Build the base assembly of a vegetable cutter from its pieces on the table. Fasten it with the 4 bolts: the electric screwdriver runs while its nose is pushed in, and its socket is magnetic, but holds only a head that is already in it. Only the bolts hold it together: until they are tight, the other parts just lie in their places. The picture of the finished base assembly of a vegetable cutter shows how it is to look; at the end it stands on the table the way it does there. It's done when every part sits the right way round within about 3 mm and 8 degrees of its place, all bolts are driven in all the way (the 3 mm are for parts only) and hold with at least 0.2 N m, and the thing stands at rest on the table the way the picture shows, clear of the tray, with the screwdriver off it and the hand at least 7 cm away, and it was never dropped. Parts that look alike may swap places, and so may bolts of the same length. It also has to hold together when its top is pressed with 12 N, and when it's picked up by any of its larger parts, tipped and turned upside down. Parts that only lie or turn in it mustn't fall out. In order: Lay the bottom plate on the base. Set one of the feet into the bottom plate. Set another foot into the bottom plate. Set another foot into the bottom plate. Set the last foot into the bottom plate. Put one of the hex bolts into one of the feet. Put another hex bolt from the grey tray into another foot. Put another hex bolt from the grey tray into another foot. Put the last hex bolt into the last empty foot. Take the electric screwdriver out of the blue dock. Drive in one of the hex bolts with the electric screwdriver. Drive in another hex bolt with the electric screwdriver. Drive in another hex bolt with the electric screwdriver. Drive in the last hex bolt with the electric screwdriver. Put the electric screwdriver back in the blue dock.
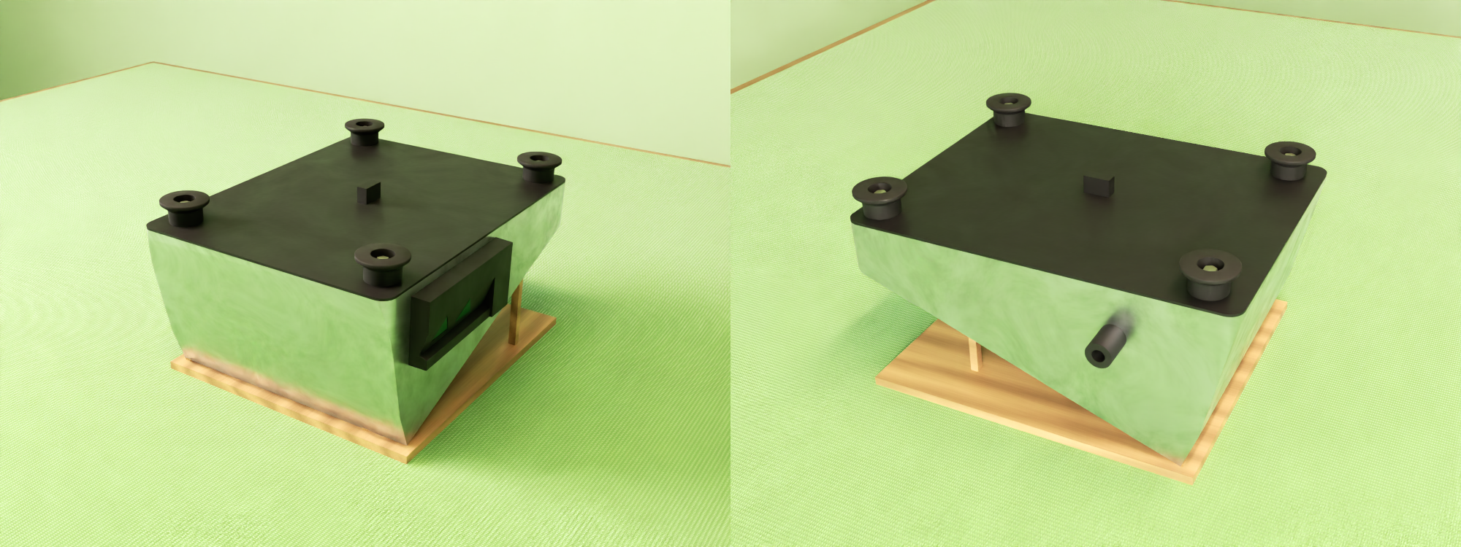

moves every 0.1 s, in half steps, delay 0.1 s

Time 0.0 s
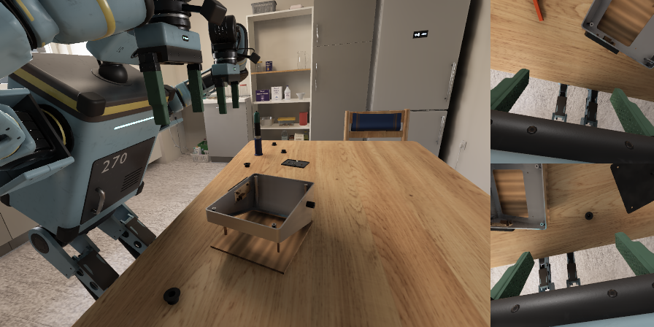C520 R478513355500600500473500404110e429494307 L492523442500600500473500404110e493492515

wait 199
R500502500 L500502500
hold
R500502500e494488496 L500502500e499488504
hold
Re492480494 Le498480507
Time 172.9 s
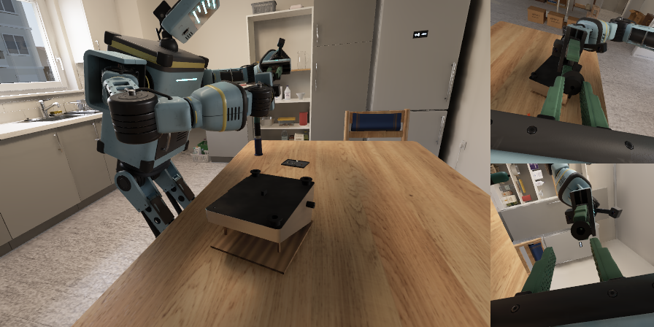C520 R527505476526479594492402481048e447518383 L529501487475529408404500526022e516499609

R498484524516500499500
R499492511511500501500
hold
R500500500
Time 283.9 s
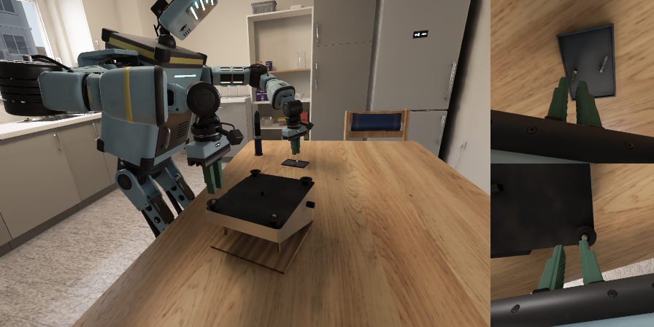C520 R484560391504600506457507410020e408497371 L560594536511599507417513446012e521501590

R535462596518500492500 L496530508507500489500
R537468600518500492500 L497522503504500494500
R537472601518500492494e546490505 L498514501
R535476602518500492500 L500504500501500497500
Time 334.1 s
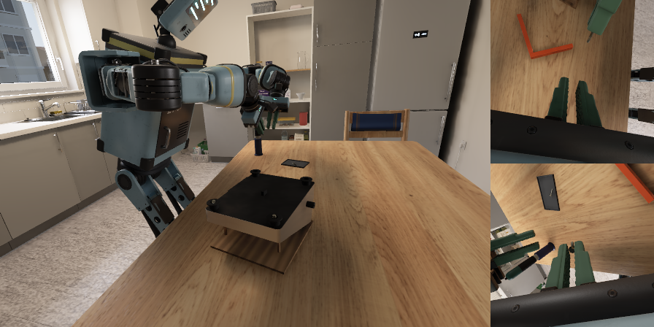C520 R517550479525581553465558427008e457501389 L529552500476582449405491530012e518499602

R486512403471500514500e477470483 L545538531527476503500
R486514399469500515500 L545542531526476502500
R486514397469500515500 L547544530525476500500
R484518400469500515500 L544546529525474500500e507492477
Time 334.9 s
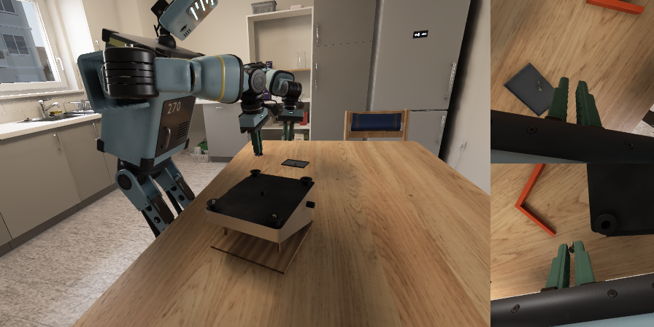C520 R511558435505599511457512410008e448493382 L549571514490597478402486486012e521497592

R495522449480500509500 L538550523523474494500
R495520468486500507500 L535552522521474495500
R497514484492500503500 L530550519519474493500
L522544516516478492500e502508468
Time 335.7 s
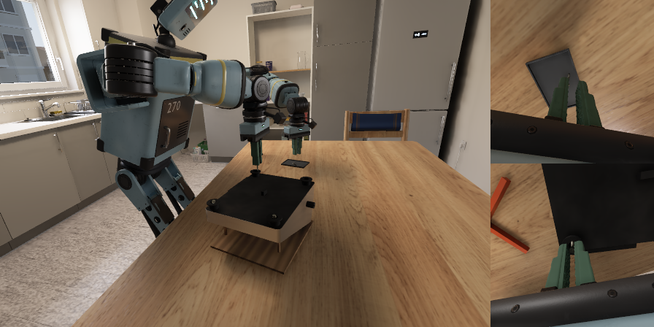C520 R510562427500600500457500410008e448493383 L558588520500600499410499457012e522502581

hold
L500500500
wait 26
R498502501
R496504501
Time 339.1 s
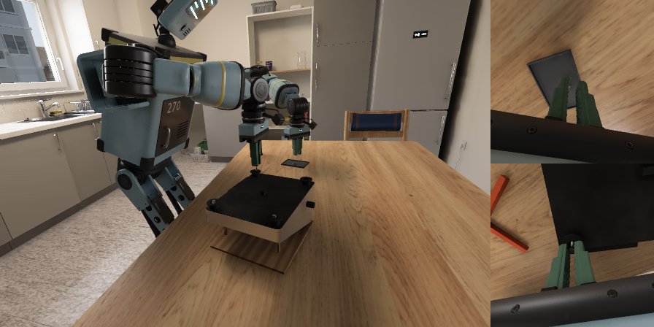C520 R509563428500600500457500410008e448494383 L559588520500600499410500457012e522502581

R497506503
R498506501
R500504500
R502504499
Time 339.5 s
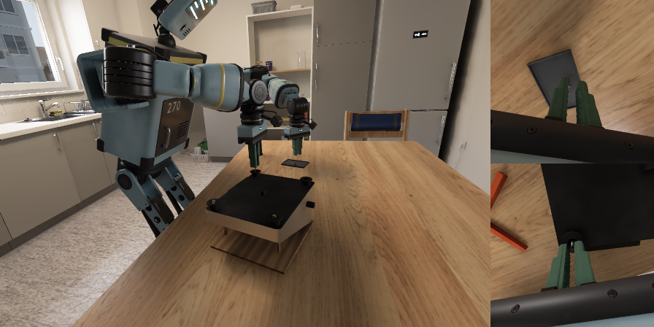C520 R508565428500600500457500410008e448494383 L559588520500600499410500457012e522502581

R502504499
R501504497
R501504497
R500506500
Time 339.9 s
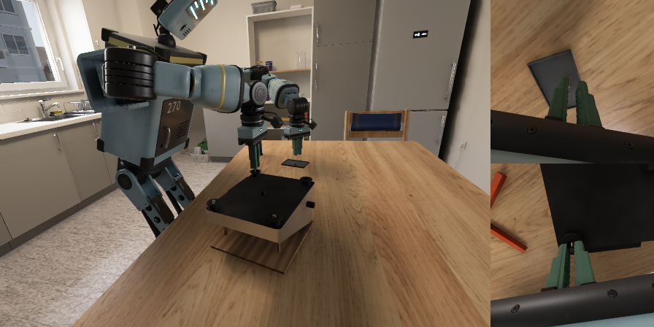C520 R508566428500600500457500410008e448495383 L559588520500600499410500457012e522502581

R500506500
R500504500
R500504500
R498504501
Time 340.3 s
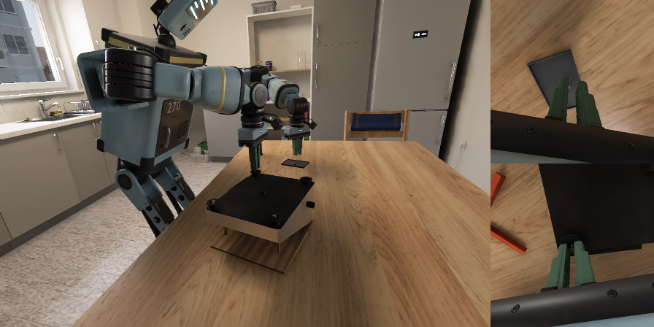C520 R508567428500600500457500410008e448495383 L559588520500600499410500457012e522502581

R498506501
R500506500
hold
R500504500
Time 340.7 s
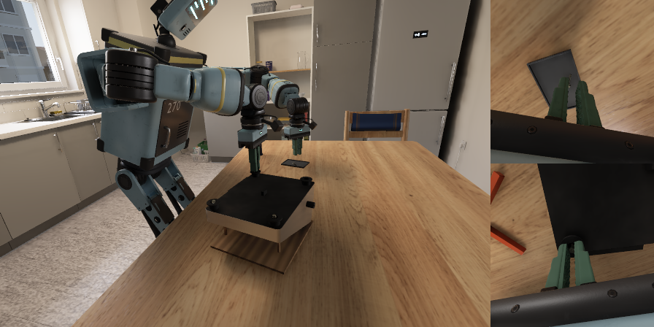C520 R508568428500600500457500410008e448496383 L559588520500600499410500457012e522502581

R500506500
R500506500
R500504500
R500506500
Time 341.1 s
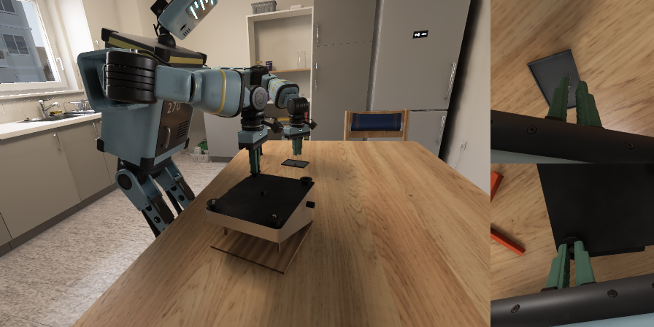C520 R508569428500600500457500410008e448496383 L559588520500600499410500457012e522502581

hold
R500508500
R500510500
R500500500
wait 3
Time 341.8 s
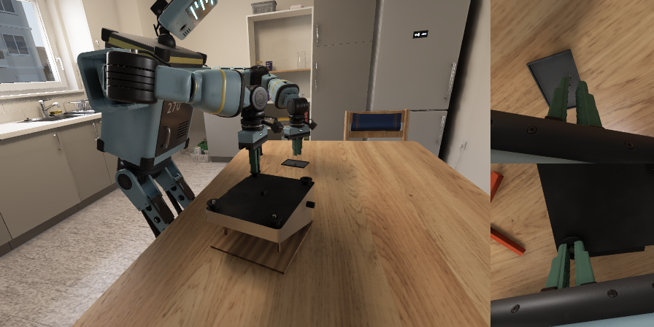C520 R508569428500600500457500410008e448496383 L559588520500600499410500457012e522502581

hold
hold
hold
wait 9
R500500500500500500515
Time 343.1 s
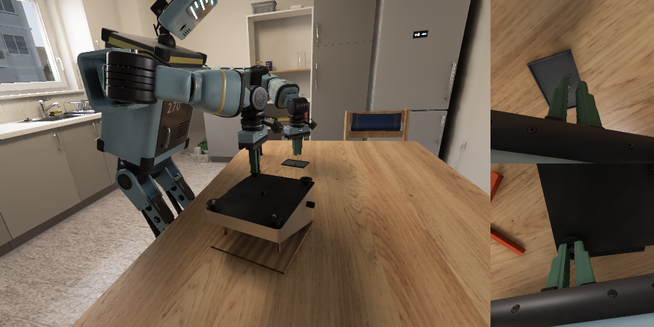C520 R508569428500600500457500410008e448496383 L559588520500600499410500457012e522502581

R500500500500500500512
hold
hold
hold
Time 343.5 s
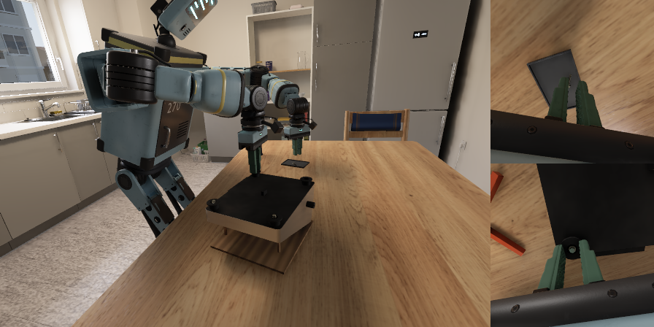C520 R508569428500600500457500410020e448496383 L559588520500600499410500457012e522502581

hold
hold
hold
hold
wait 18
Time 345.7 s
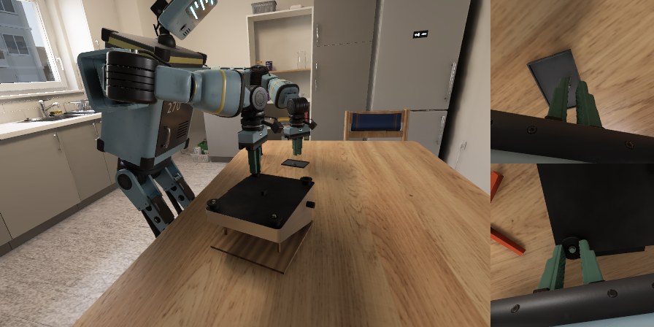C520 R508569428500600500457500410020e448496383 L559588520500600499410500457012e522502581

hold
hold
hold
hold
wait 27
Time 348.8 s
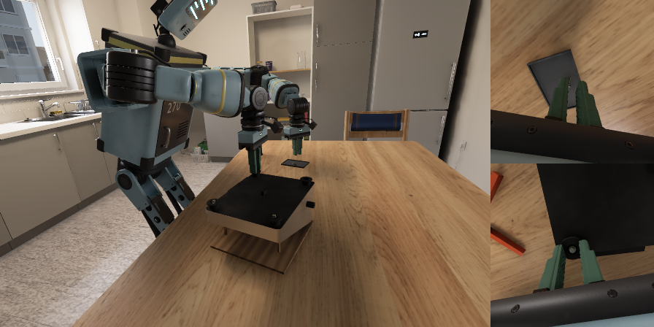C520 R508569428500600500457500410020e448496383 L559588520500600499410500457012e522502581

hold
hold
hold
hold
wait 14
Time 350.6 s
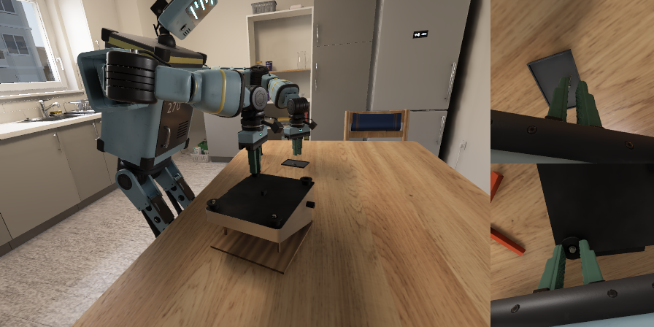C520 R508569428500600500457500410020e448496383 L559588520500600499410500457012e522502581

hold
hold
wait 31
L500502500500500500505
R501494502 L498508505
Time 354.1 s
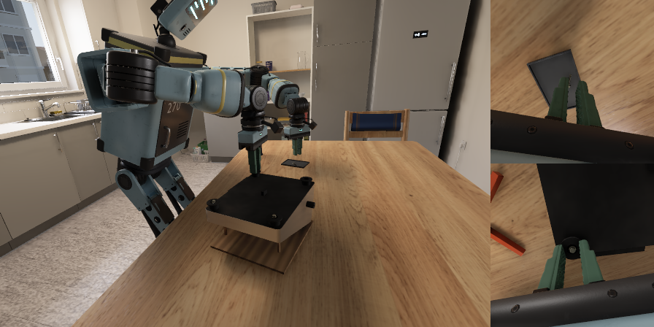C520 R508569428500600500457500410020e448496383 L559588520500600499410500457014e522502581

R501486504502500499500 L494518513500500500497
R503472516508500497500 L491532522
R504460530513500494500 L488542527
R505450551520500491500 L490544527500498500500
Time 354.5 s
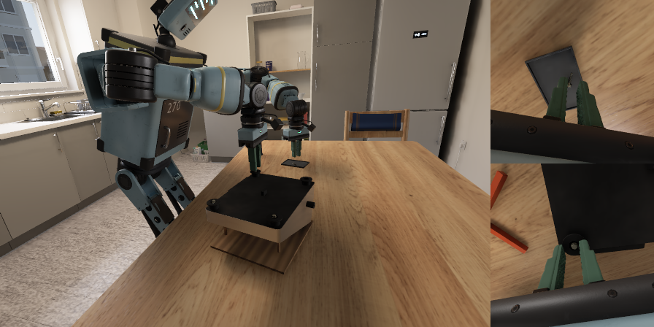C520 R509564430502600504457504410020e447495382 L557593523500600500410500457014e521505584

R507444569526500489500 L491538522
R510446585529500486500 L494528515
R512450597533500484500e508496506 L498518507
R514458603533500484500
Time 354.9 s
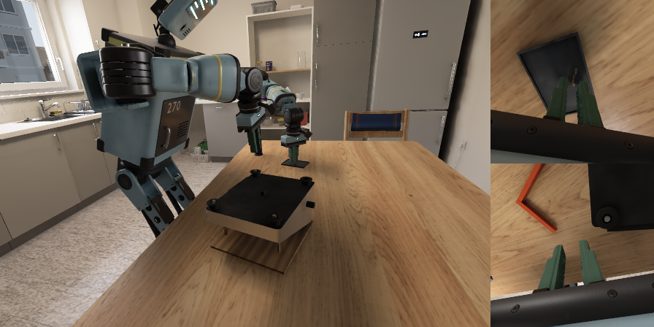C520 R510554444510598520458522412020e447494382 L556600527500600499410500456014e521508585

R517464604533500484494
R516472607533500484500
R517478604533500484500e525516517
R515488592529500486500
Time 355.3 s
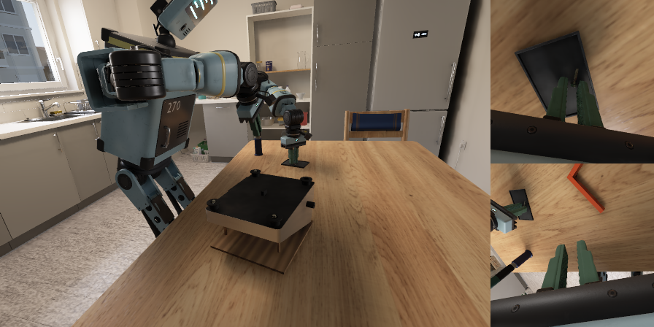C520 R514546469521587545462549422014e453496386 L556601527500600499410500456014e520508585

R514496578526500489500
R510502554518500492500
R507502533513500494500
R503502516
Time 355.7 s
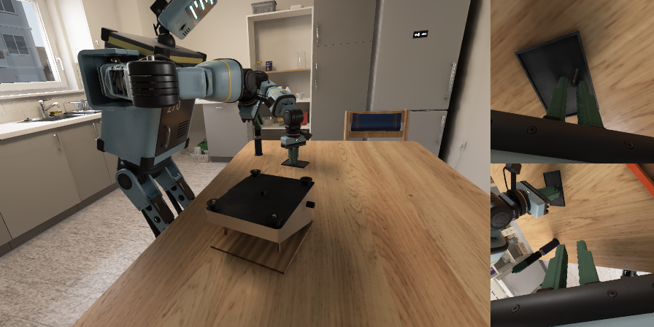C520 R516545483527578557466563430014e456500389 L556601527500600499410500456014e520508585

hold
hold
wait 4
L500502500
L500504500
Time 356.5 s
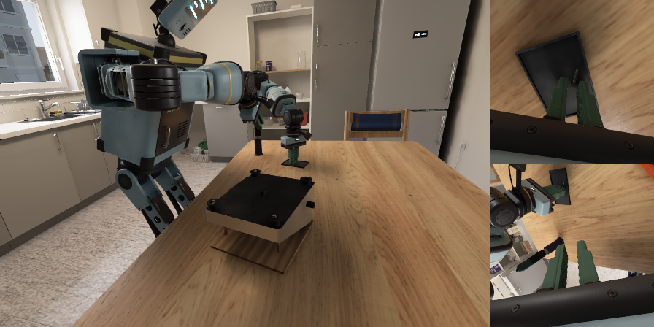C520 R516545485528576559467565432014e457501389 L556601527500600499410500456014e520508585

L499506498
L499506498
L500506500
L500506500
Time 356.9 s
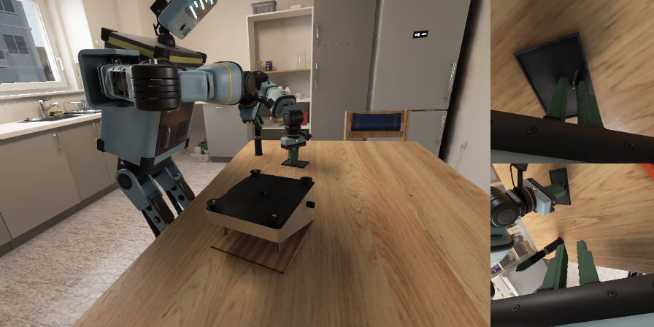C520 R516545485528576559467565432014e457501389 L556602527500600499410500456014e520509585

L500506500
L500500500
hold
hold
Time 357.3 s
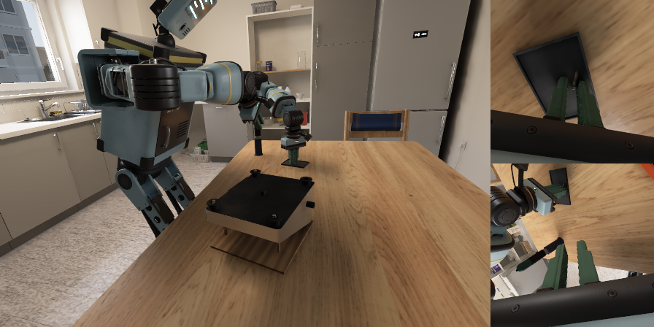C520 R516545485528576559467565432014e457501389 L556602527500600500410500456014e520509585

hold
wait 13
L500500500500500500486
hold
hold
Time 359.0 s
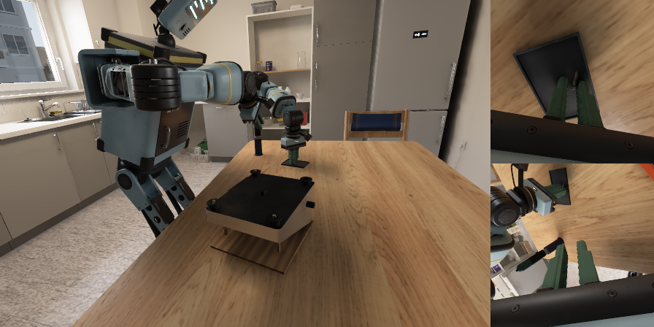C520 R516545485528576559467565432014e457501389 L556602527500600499410500456009e520509585

hold
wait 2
L503496501
L505496507
L508498510
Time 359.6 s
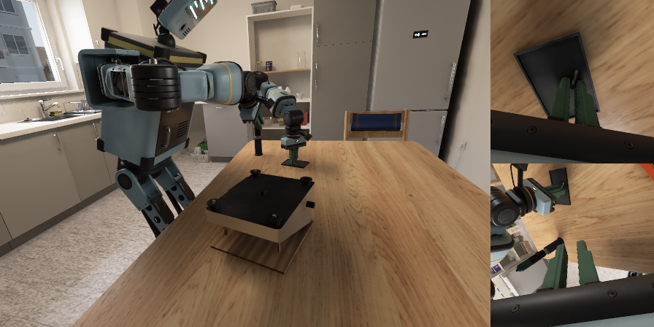C520 R516545485528576559467565432014e457501389 L556601528500600499410500456008e520509585

L508502510
L505502507
L502502506
L501502502500500500514
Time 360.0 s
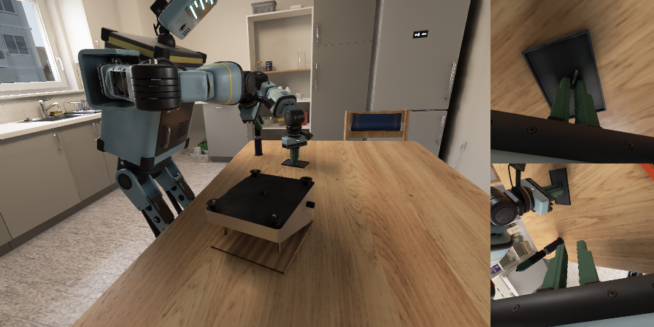C520 R516545485528576559467565432014e457501389 L557602529500600499410500456008e520509586

L500502500500500500506
hold
L501500497
L501500496
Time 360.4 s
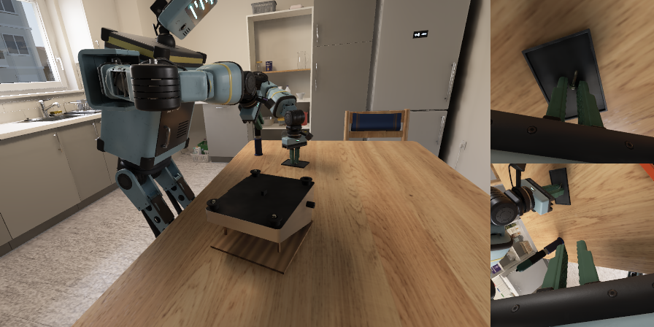C520 R516545485528576559467565432014e457501389 L557602529500600499410500456014e520509586

L502500493
L505500490
L506500487
L506500485
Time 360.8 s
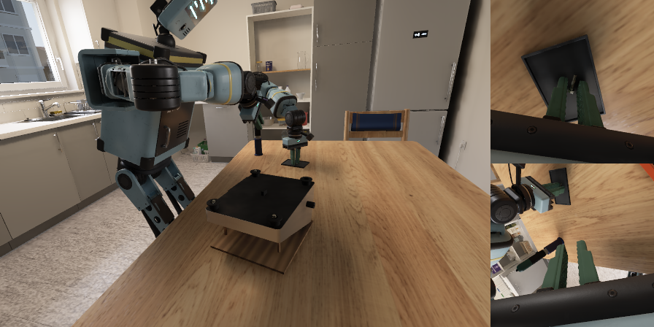C520 R516545485528576559467565432014e457501389 L558602528500600500410500456014e520510584

L506500487
L506500492
hold
L501500497
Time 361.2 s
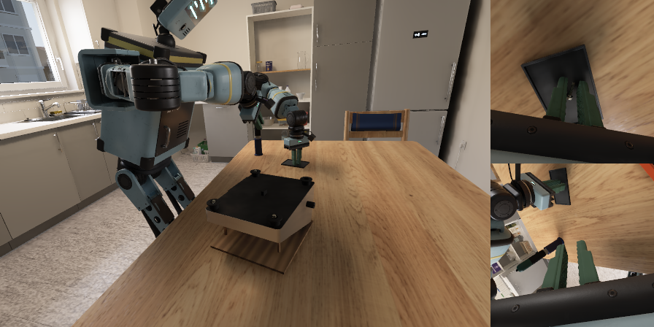C520 R516545485528576559467565432014e457501389 L559602526500600499410500456014e520511582

L499500498500500500486
hold
L500500500
hold
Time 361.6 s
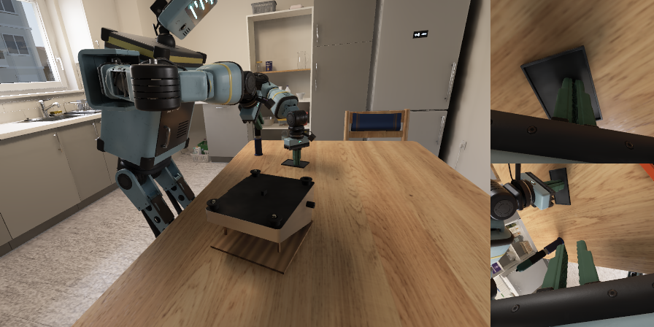C520 R516545485528576559467565432014e457501389 L559602525500600500410500456003e520511582

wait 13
L500498500
L500492500
L500484500500498500500
L499476498498494501500
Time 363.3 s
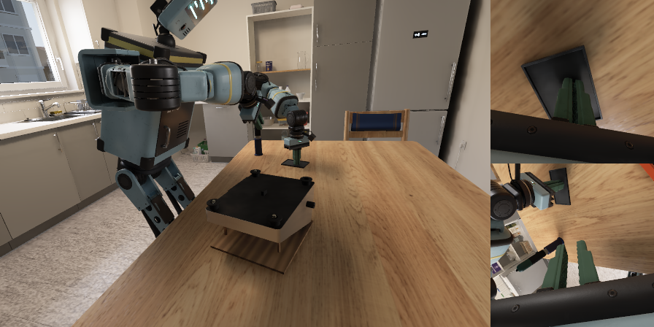C520 R516545485528576559467565432014e457501389 L559601525500600499410500456003e520510582

L497470497497486503500
L492466496495480504500
L489464491493474505500e501478516
L487466487492468507500
